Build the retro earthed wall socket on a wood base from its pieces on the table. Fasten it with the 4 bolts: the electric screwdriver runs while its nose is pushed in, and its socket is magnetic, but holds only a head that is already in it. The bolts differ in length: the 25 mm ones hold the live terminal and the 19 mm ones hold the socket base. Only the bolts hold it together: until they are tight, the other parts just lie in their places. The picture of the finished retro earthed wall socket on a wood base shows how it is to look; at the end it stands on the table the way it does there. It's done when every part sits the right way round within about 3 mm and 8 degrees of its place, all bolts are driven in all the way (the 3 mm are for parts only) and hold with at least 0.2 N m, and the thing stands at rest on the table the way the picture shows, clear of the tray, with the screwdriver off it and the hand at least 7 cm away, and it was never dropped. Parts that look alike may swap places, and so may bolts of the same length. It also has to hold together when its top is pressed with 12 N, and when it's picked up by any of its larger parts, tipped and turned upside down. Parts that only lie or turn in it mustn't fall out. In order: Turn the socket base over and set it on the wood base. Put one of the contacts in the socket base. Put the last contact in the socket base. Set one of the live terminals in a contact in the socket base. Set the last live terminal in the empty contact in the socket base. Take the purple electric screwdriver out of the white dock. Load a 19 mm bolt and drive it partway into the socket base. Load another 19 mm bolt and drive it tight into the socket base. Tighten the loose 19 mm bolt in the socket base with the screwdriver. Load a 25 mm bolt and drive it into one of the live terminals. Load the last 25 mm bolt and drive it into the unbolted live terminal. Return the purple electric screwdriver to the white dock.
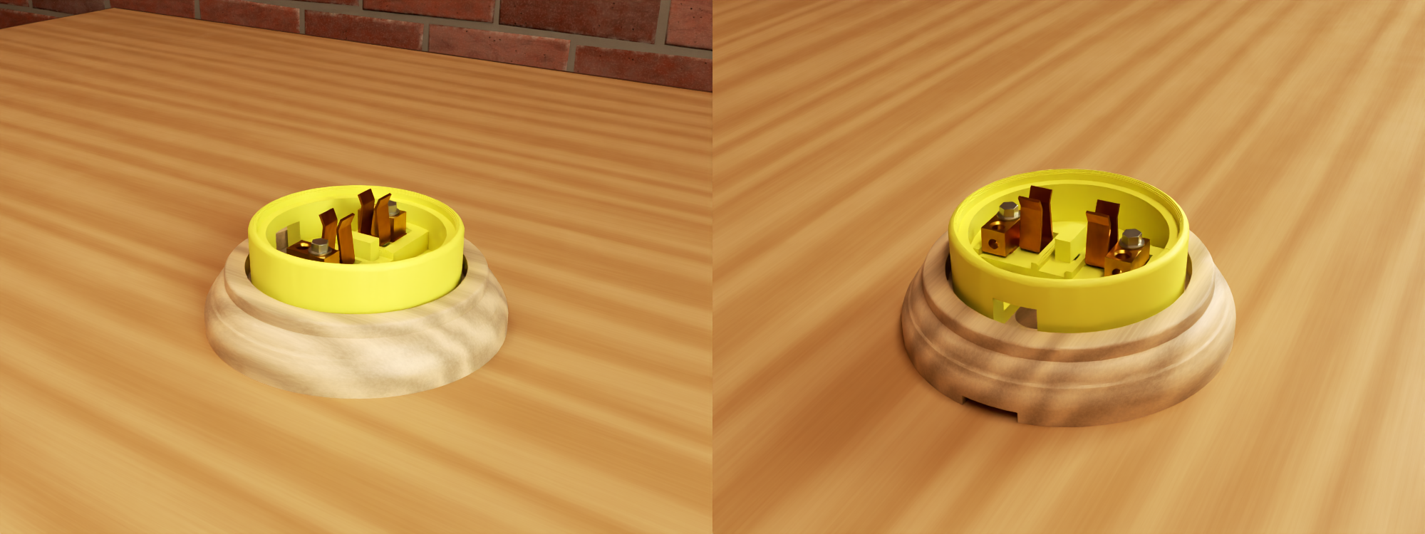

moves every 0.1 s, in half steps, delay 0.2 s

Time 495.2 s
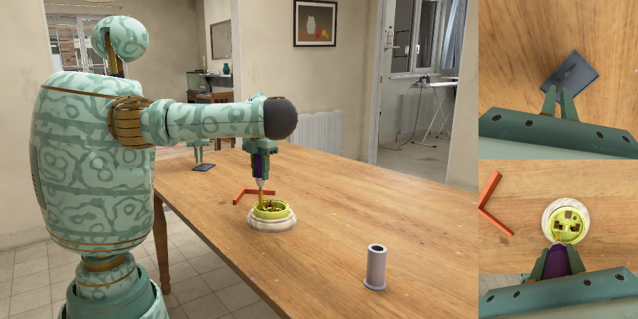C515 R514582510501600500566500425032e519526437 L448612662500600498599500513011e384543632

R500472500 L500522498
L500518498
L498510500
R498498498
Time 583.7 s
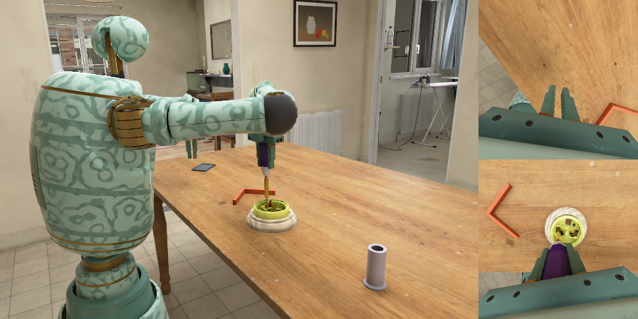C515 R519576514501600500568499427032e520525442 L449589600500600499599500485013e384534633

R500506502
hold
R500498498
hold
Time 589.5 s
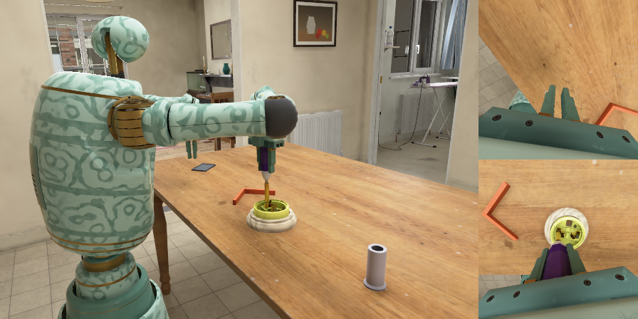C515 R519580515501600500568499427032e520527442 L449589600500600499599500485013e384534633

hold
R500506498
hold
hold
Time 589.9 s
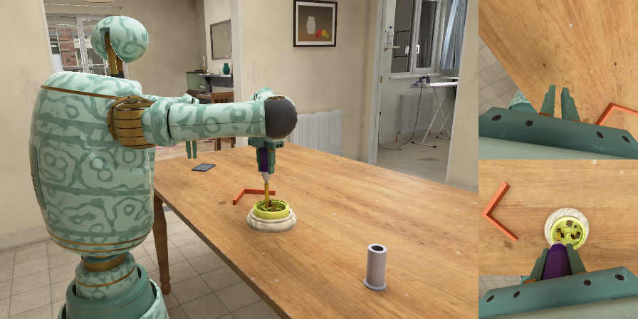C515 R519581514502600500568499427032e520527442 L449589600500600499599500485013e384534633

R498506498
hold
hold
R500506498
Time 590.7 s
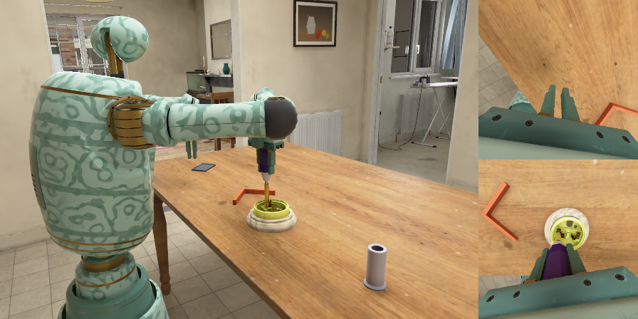C515 R519581514501600500568499427032e520528442 L449589600500600499599500485013e384534633

hold
hold
hold
R498508498
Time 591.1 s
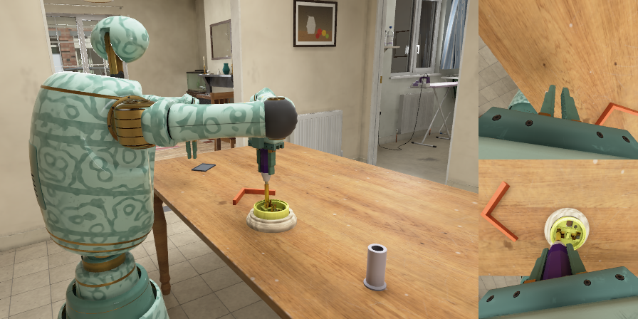C515 R519582514501600500568499427032e520528442 L449589600500600499599500485013e384534633

hold
hold
hold
hold
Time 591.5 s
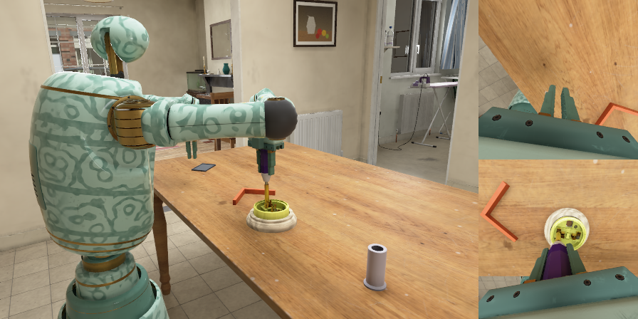C515 R519582514502600500568499427032e520528442 L449589600500600499599500485013e384534633

R500506498
R500508498
hold
hold
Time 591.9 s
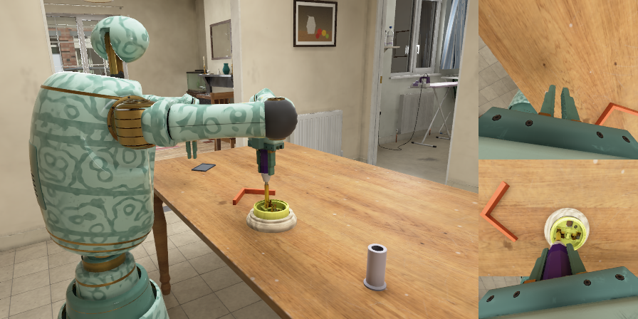C515 R519582514501600500568499427032e520528442 L449589600500600499599500485013e384534633

hold
hold
R498508498
hold
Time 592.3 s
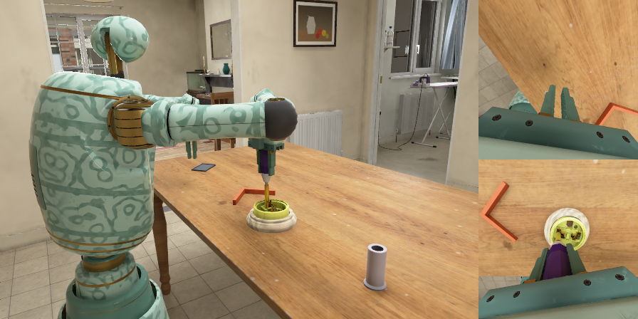C515 R519582514501600500568499427032e520528442 L449589600500600499599500485013e384534633

hold
hold
hold
R500508498
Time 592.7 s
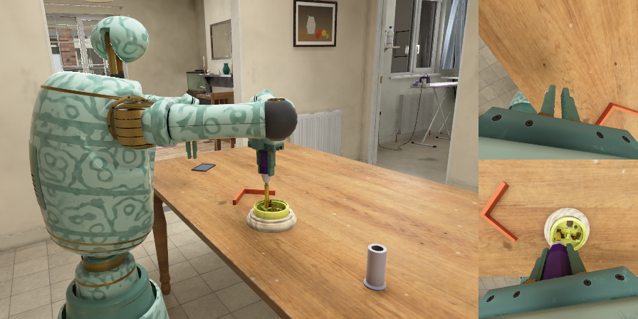C515 R519582514502600500568499427032e520528442 L449589600500600499599500485013e384534633

hold
hold
hold
R498506498
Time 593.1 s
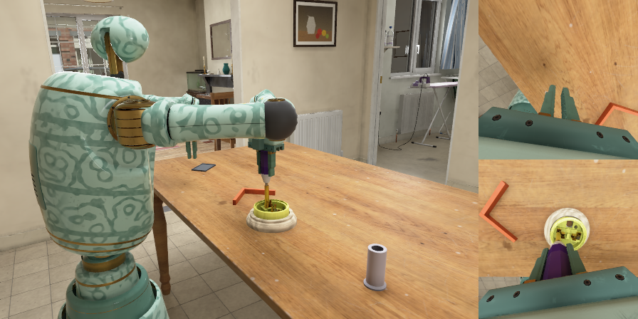C515 R519583514501600500568499427032e520528442 L449589600500600499599500485013e384534633

hold
hold
hold
hold
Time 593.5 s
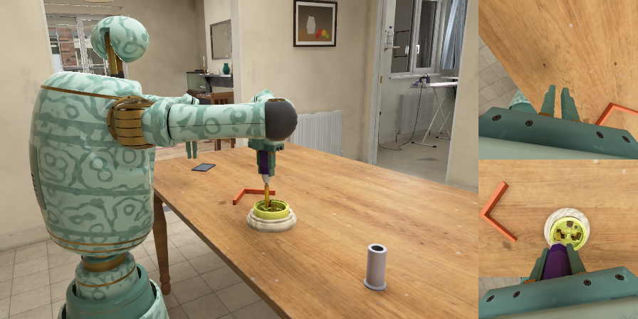C515 R519583515502600500568499427032e520528442 L449589600500600499599500485013e384534633

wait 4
R500502498
R500496498
R500496498500496500500
R500496498500492500500
R500492498
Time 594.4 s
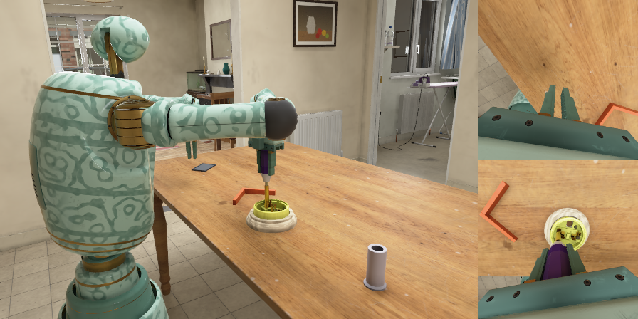C515 R519582514501600500569499427032e520528442 L449589600500600499599500485013e384534633

R500490498
R500486498
R500486498
hold
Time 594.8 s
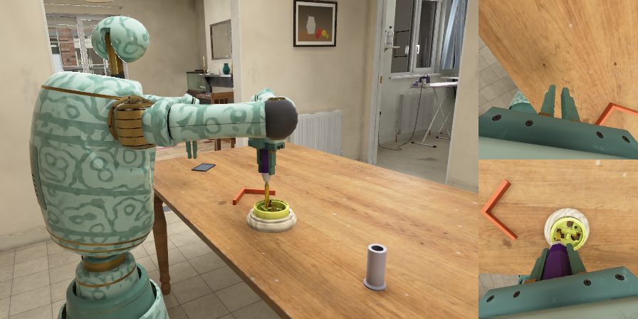C515 R519581514501600500570499429032e520527442 L449589601500600499599500485013e384534633

R498496500
hold
hold
hold
hold
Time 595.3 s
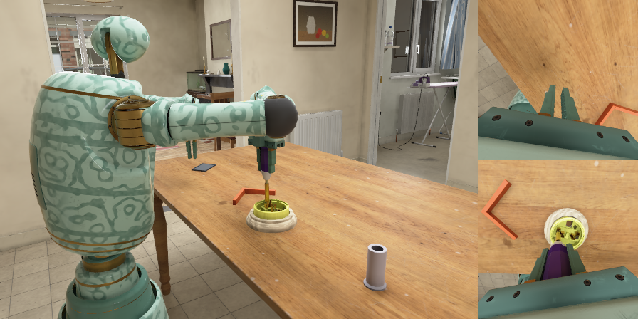C515 R519580514501600500570499429032e520527442 L449589600500600499599500485013e384534633

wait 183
R500494500
R501482496500498500500
R506470489500494500500
R520470459500480500500
R539480427500466500500
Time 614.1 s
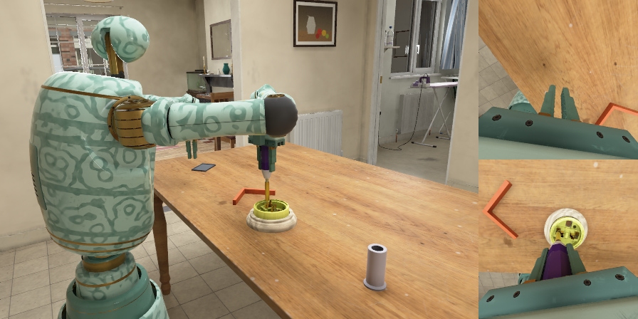C515 R519578514501600500571499430032e520526442 L449589601500600499599500485013e384534633

R549486409500458500500
R552484404500456500500
R552486404500454500500
R552488404498454500500
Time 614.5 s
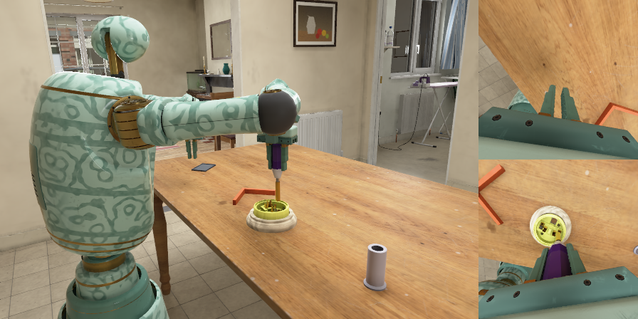C515 R529574496501600501588499453032e516522425 L449589600500600499599500485013e384534633

R552488402498454500500
R552488402500454500500
R552490402500452498500
R552490402500452498500
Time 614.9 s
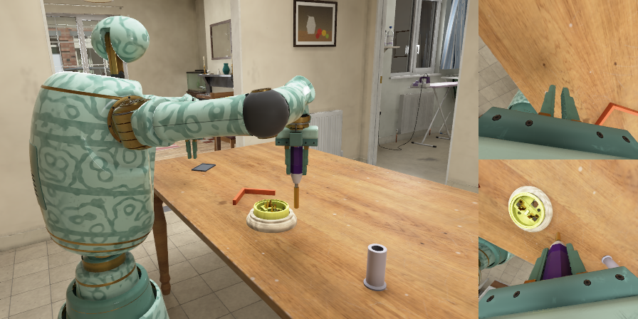C515 R540572476501600501599500484032e509521411 L449589600500600499599500485013e384534633

R552488404498454498500
R552488404498454500500
R552490402498454500500
R552488402500454498500
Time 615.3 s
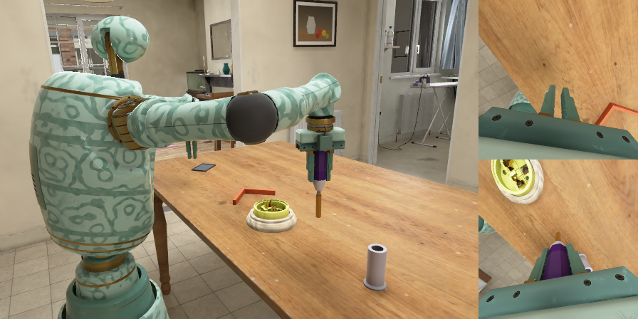C515 R551571456501600501598499518032e504521402 L449589600500600499599500485013e384534633

R554488402500454498500
R554488402498454498500
R555488406498454498500e501486504
R552486414498458498500
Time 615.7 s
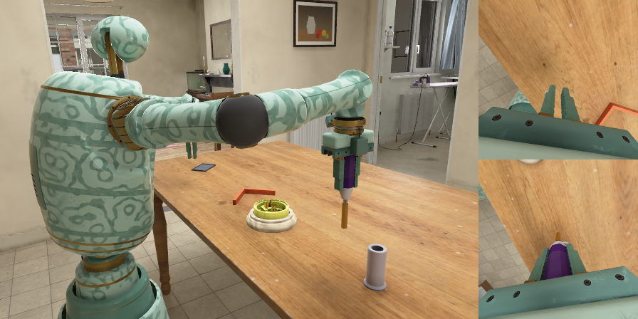C515 R563569436501600501587499550032e501521399 L449589600500600499599500485013e384534633

R540486433498468498500
R528490454498478498500
R516492478500488500500
R505494493500496500500
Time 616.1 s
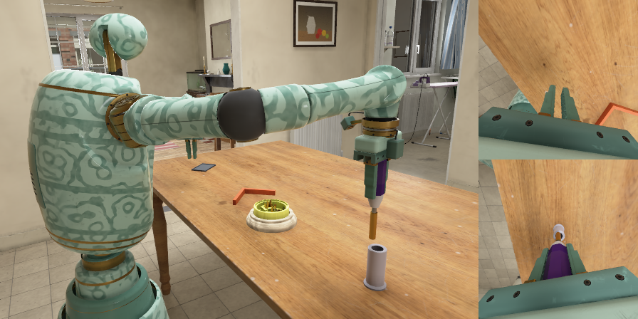C515 R571567421501600501572499569032e502519400 L449589600500600499599500485013e384534633

hold
hold
hold
hold
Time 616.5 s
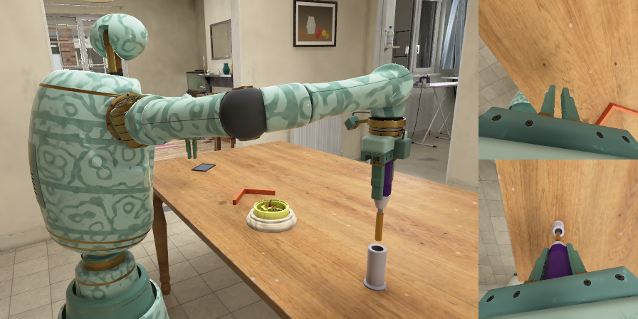C515 R572567420500600501571499570032e502519401 L449589600500600499599500485013e384534633

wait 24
R500504500
R498516500
R498532500
R498546500
R498556500
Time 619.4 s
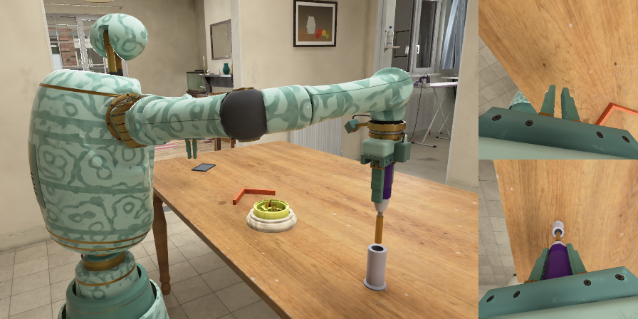C515 R572571420500600501571499570032e502520401 L449589600500600499599500485013e384534633

R498562500
R498562502
R498558502
R498544502
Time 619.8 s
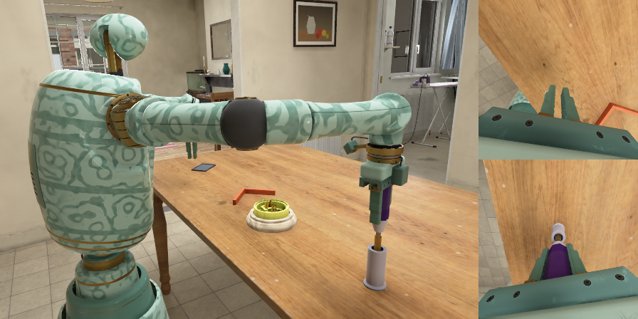C515 R572584421500600501571499570032e503524401 L449589600500600499599500485013e384534633

R498530500
R498518500
R500512500
R500506500
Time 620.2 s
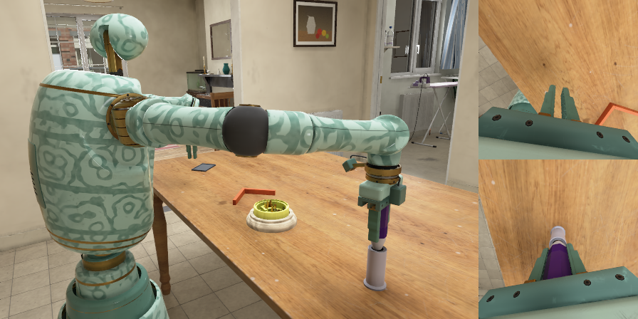C515 R572592421500600501571499570032e503527401 L449589600500600499599500485013e384534633

R498502500
hold
hold
hold
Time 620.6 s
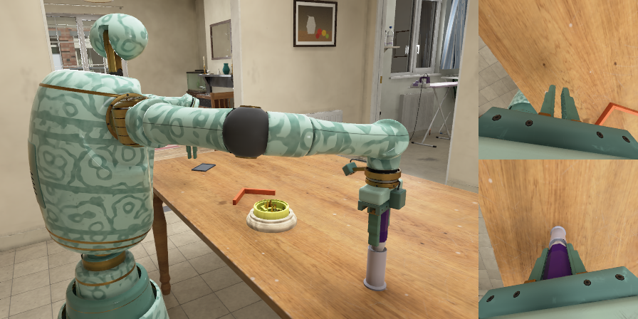C515 R572593421501600500571499570032e503527401 L449589600500600499599500485013e384534633

hold
hold
hold
R498500502500500500520
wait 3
R500494498
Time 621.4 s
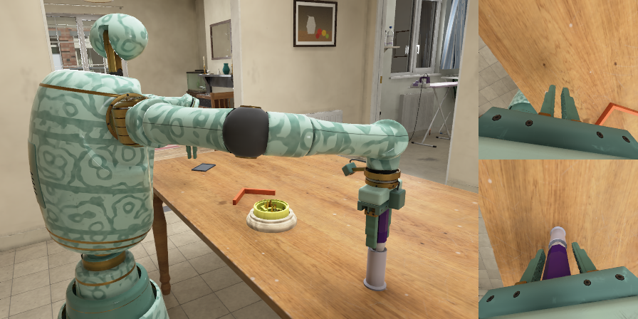C515 R572593421501600500571499570052e503527401 L449589601500600499599500485013e384534633

R500478498
R500456500
R500432502
R500416502
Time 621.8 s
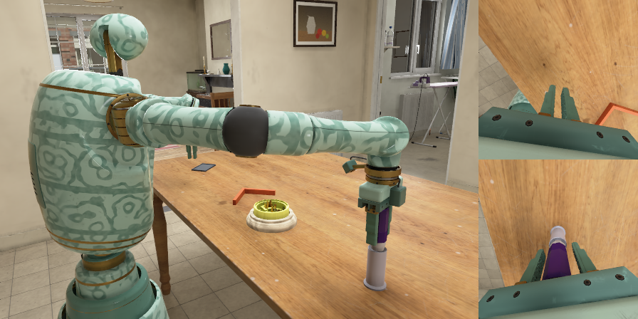C515 R572589421501600500571499570052e503526401 L449589600500600499599500485013e384534633

R498408500
R498414500
R498434500
R498456500
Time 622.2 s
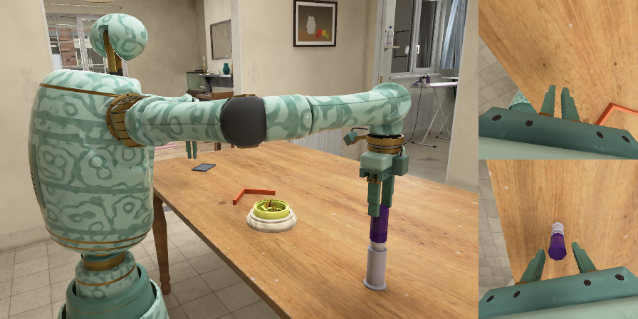C515 R572571421501600501571499570052e502521401 L449589600500600499599500485013e384534633

R498478500
hold
hold
hold
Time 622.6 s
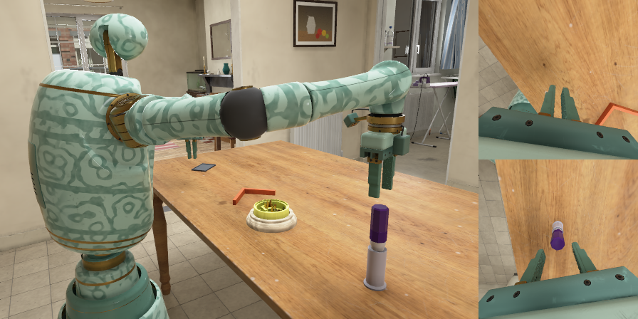C515 R572565421501600500571499570052e503519401 L449589600500600499599500485013e384534633

hold
hold
hold
hold
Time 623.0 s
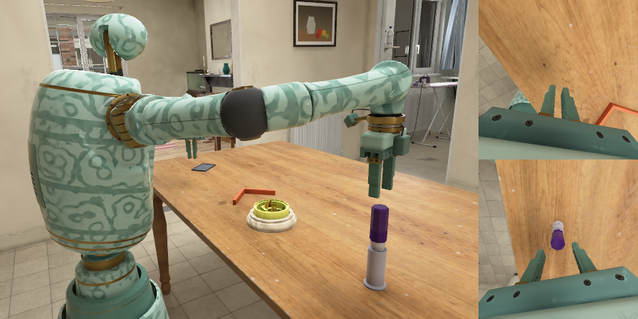C515 R572565421501600500571499570052e503519401 L449589600500600499599500485013e384534633

hold
hold
hold
hold
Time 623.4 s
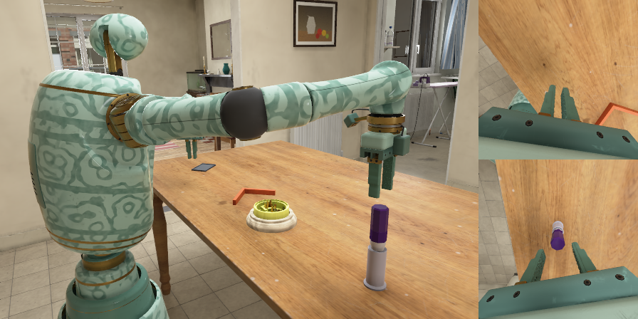C515 R572565421501600500571499570052e503519401 L449589600500600499599500485013e384534633

done
